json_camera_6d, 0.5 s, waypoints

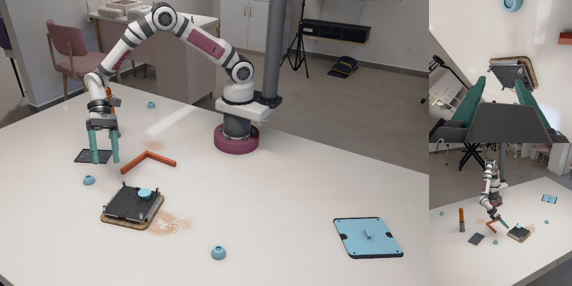R -318 48 1009, 17 97 -15, 70 -1 71, 54. Camera 1455, 0 -85 -53
{"arm": {"position": [-0.318, 0.048, 1.009], "rotation": [-0.694, 0.230, 0.682, 0.699, -0.009, 0.715], "gripper": 0.054}}

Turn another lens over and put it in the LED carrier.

{"arm": {"position": [-0.370, 0.045, 1.041], "rotation": [-0.272, 0.376, 0.886, 0.962, 0.135, 0.238], "gripper": 0.054}}
